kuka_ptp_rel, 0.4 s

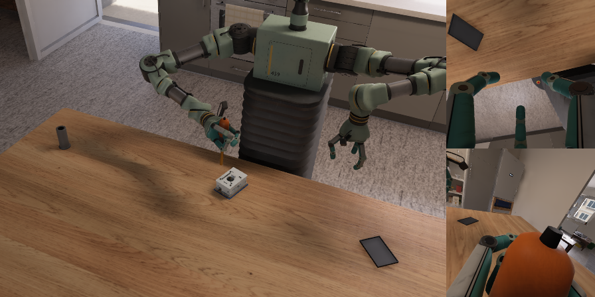R joints 69 53 -95 122 118 27 35, 525 -55 265, 61 79 3, 79 -60 -15, 1, tips 0 0 136, -16 -17 78, 1 -1 85. L joints 127 61 -126 127 -106 93 -45, 380 305 229, 0 0 -100, 24 -97 0, 80, tips 0 48 147, 41 -24 146, -41 -24 146. Torso joints 350. Base. Camera 1637 313 1158, -74 -27 -61, -37 93 4

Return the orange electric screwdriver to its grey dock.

R: PTP_REL {A1 -0.52, A2 0.39, A3 0.58, A4 -0.12, A5 -0.76, A6 -0.54, A7 0.98}
R: GRIP(2.6)
R: SET_index({index_x 2.0, index_y 0.0, index_z -1.0})
L: PTP_REL {A1 -0.11, A2 -0.56, A3 0.23, A4 0.08, A5 0.13, A6 -0.03, A7 0.57}
L: GRIP(80.0)
SET_base({forward 1.0, left -36.2, turn_left 0.01})
